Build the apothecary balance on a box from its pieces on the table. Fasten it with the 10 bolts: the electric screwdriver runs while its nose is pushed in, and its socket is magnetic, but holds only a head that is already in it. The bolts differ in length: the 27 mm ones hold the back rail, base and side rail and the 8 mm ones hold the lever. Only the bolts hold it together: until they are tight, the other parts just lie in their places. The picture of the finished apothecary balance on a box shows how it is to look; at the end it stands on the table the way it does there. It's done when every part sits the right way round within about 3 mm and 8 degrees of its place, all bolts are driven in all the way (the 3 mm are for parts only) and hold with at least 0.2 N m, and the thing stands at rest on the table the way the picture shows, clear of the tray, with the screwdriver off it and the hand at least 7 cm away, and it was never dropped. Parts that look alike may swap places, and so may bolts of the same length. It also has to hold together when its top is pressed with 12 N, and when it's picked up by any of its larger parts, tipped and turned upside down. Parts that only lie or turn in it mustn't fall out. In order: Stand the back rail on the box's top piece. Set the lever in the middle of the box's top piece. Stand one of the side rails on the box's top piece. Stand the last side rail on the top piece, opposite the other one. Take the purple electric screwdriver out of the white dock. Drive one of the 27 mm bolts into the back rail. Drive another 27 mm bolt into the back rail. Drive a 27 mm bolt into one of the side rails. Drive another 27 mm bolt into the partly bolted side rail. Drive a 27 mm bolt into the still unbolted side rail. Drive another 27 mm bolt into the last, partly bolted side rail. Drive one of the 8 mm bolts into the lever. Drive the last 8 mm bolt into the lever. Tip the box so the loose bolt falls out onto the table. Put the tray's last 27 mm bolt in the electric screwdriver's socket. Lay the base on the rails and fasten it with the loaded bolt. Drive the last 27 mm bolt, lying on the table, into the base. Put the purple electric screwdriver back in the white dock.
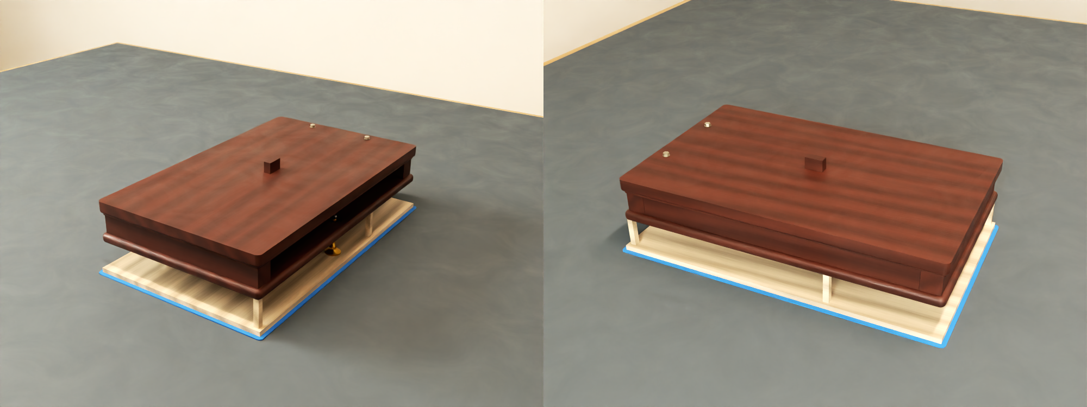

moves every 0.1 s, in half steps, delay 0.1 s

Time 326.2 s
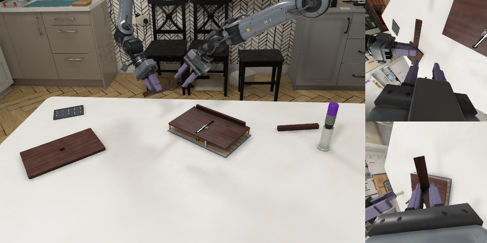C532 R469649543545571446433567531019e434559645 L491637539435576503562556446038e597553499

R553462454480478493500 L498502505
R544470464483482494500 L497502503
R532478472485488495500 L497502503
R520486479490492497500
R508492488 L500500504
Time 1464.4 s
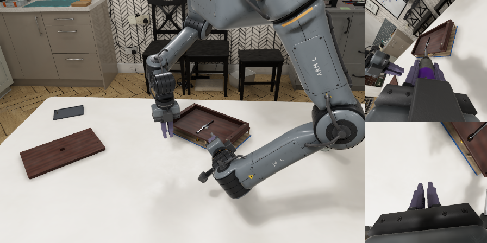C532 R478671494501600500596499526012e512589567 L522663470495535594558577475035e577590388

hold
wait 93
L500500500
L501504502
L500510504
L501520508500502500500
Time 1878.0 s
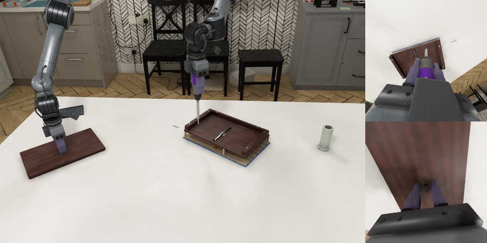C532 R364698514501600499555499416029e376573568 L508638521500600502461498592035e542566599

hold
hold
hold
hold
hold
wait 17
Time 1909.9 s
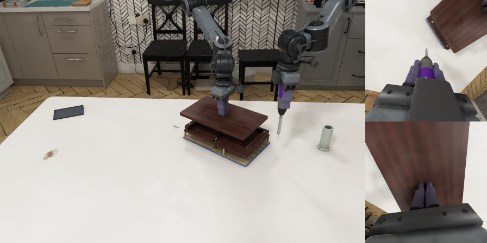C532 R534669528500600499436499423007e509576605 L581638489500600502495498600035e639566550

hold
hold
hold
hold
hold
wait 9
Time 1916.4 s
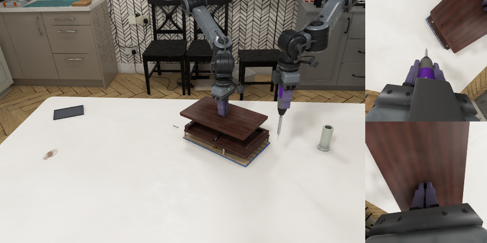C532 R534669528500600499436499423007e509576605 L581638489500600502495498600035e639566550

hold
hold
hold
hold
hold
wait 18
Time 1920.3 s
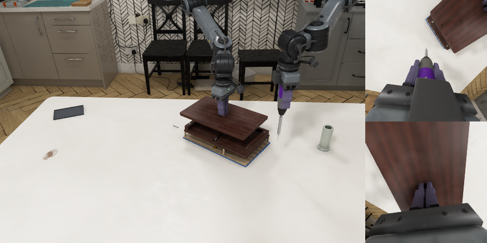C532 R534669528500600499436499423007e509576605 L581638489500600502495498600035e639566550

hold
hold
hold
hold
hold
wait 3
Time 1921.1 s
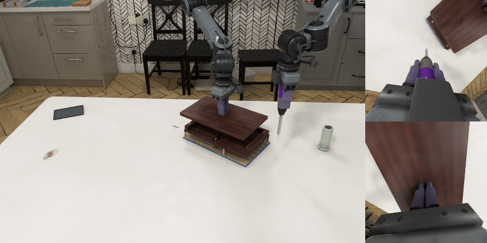C532 R534669528500600499436499423007e509576605 L581638489500600502495498600035e639566550

hold
hold
hold
hold
hold
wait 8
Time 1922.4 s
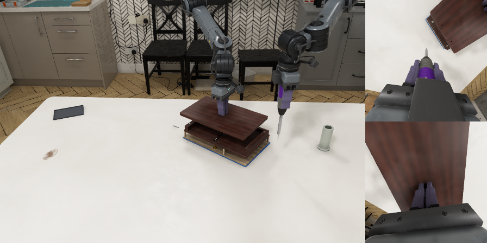C532 R534669528500600499436499423007e509576605 L581638489500600502495498600035e639566550

hold
hold
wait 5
R503502497
R509510495
R510522494
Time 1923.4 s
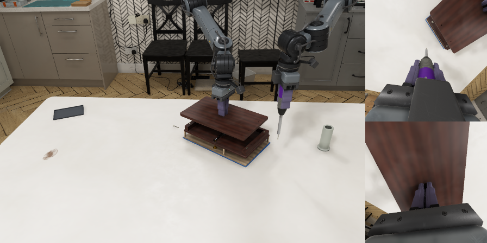C532 R534670528500600499436499423007e509576604 L581638489500600502495498600035e639566550

R509530496502502499500
R507532497
R509528495
R505520496
R502510499
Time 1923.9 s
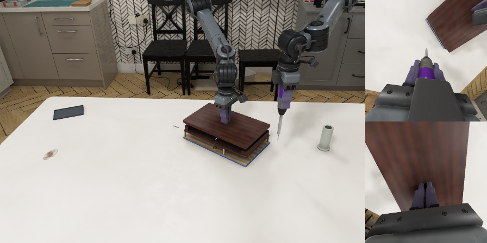C532 R537679526500600499435499424007e514577599 L581638489501600502495498600035e639566550

hold
R500498500
hold
hold
hold
hold
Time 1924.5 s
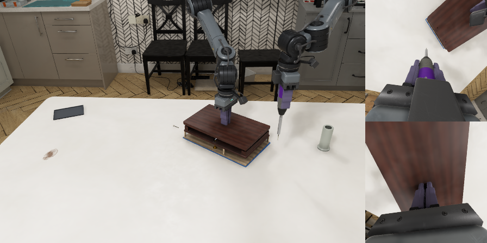C532 R537680526500600499435499424007e514577598 L581638489500600502495498600035e639566550

hold
hold
hold
hold
hold
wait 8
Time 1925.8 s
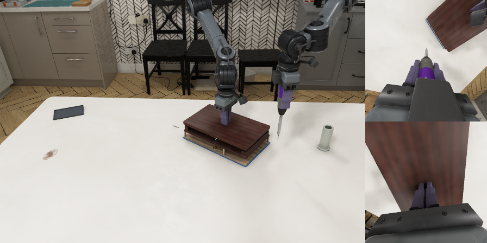C532 R537680526500600499435499424007e514577598 L581638489500600502495498600035e639566550

hold
hold
hold
hold
hold
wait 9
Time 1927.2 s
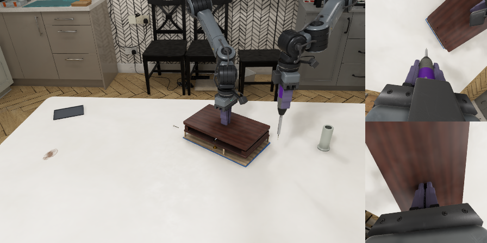C532 R537680526500600499435499424007e514577598 L581638489500600502495498600035e639566550

hold
hold
hold
hold
hold
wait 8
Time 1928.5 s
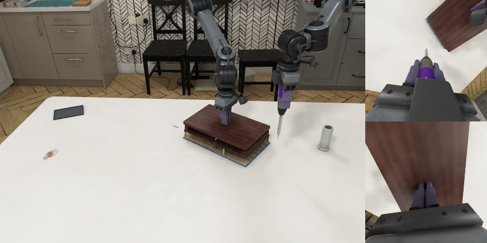C532 R537680526500600499435499424007e514577598 L581638489500600502495498600035e639566550

hold
hold
hold
hold
hold
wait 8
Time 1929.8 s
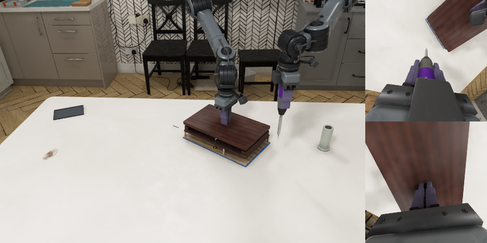C532 R537680526500600499435499424007e514577598 L581638489500600502495498600035e639566550

hold
hold
hold
hold
hold
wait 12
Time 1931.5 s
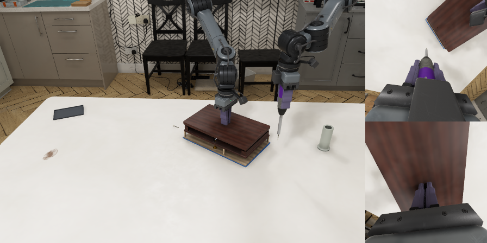C532 R537680526500600499435499424007e514577598 L581638489500600502495498600035e639566550

hold
hold
hold
hold
hold
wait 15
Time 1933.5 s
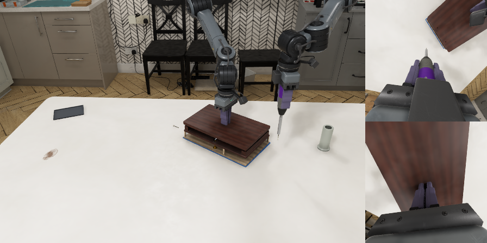C532 R537680526500600499435499424007e514577598 L581638489500600502495498600035e639566550

hold
hold
hold
hold
hold
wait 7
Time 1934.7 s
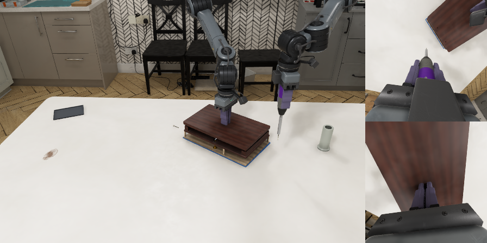C532 R537680526500600499435499424007e514577598 L581638489500600502495498600035e639566550

hold
hold
hold
hold
hold
hold
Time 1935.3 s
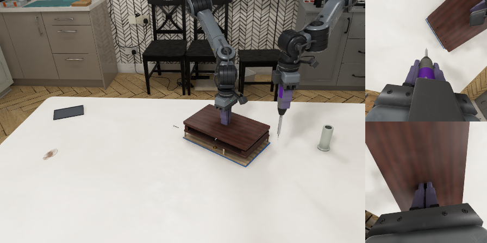C532 R537680526500600499435499424007e514577598 L581638489500600502495498600035e639566550

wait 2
R502500499
R501502497
R501504497
R499504498
R499502498
R499500498500498500500
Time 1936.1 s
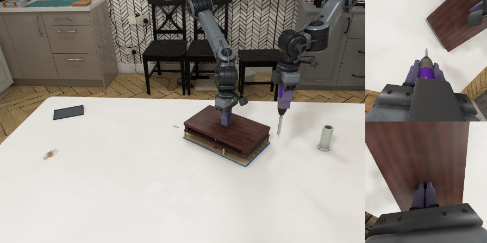C532 R537681526500600499435499424007e515577597 L581638489500600502495498600035e639566550

R499500498500500500500
R499500498500502500500
R500500500500504500500
hold
R499500503500500500500
R499500503500496500500
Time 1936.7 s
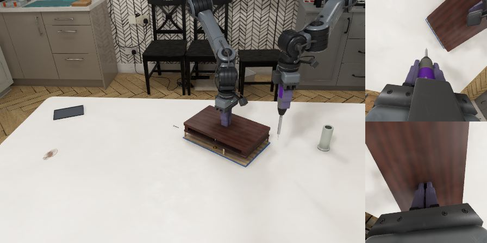C532 R537681526500600499435499424007e515577597 L581638489500600502495498600035e639566550

R501502502
R500504500500500500500
hold
hold
hold
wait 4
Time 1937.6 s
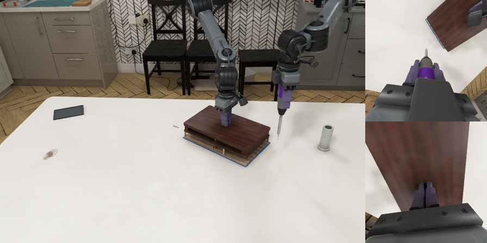C532 R537681526500600499435499424007e515577597 L581638489500600502495498600035e639566550

hold
hold
hold
hold
hold
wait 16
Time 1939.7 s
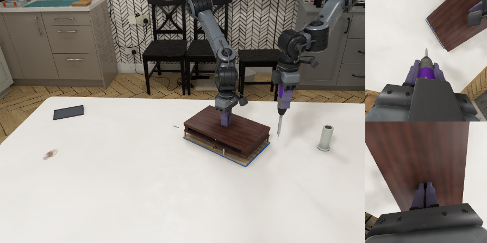C532 R537681526500600499435499424007e515577597 L581638489500600502495498600035e639566550

hold
hold
hold
hold
hold
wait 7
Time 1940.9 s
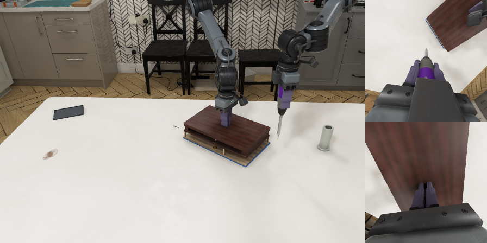C532 R537681526500600499435499424007e515577597 L581638489500600502495498600035e639566550

hold
hold
hold
hold
hold
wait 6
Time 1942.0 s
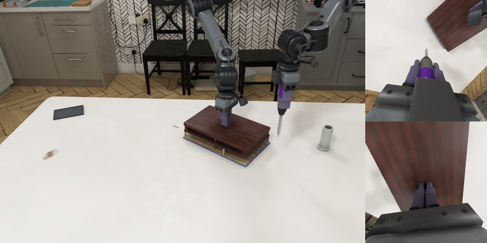C532 R537681526500600499435499424007e515577597 L581638489500600502495498600035e639566550

hold
hold
hold
hold
hold
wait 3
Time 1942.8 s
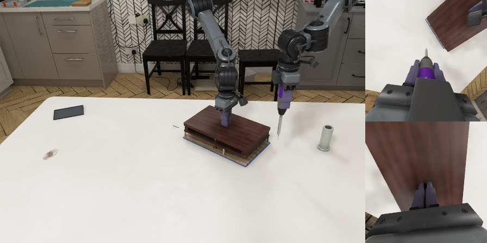C532 R537681526500600499435499424007e515577597 L581638489500600502495498600035e639566550

hold
hold
hold
hold
hold
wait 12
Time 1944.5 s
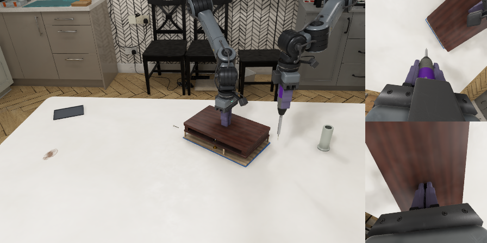C532 R537681526500600499435499424007e515577597 L581638489500600502495498600035e639566550

hold
hold
hold
hold
hold
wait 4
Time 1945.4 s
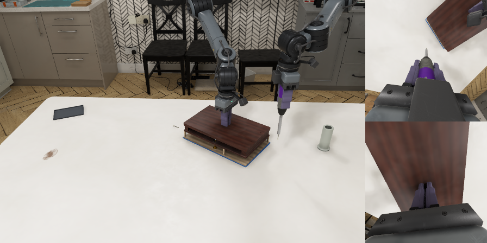C532 R537681526500600499435499424007e515577597 L581638489500600502495498600035e639566550

hold
hold
hold
hold
hold
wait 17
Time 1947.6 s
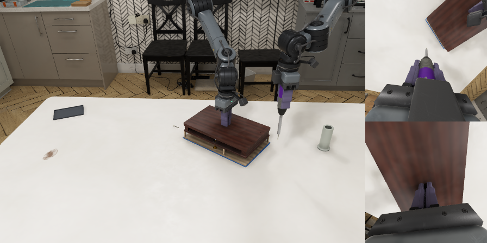C532 R537681526500600499435499424007e515577597 L581638489500600502495498600035e639566550

hold
hold
hold
hold
hold
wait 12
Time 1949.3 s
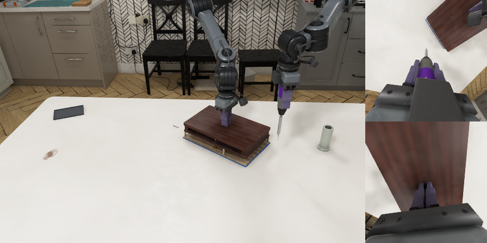C532 R537681526500600499435499424007e515577597 L581638489500600502495498600035e639566550

hold
hold
hold
hold
hold
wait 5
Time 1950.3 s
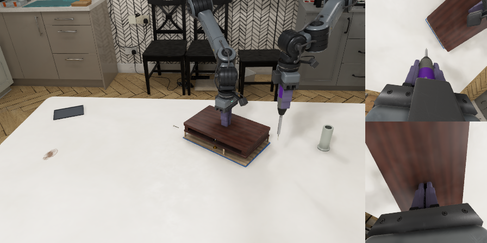C532 R537681526500600499435499424007e515577597 L581638489500600502495498600035e639566550

hold
hold
hold
hold
hold
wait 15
